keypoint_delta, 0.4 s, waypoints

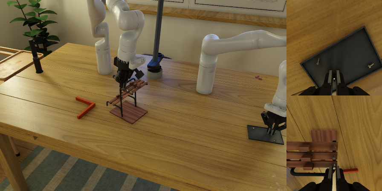R -96 601 976, -15 98 14, -62 1 -78, 6. L 584 785 860, 0 100 0, -71 0 71, 6. Camera 814, 0 57 82, 100 1 0

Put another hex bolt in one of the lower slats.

R500500500497499495504499504 L498497500501501493497501507
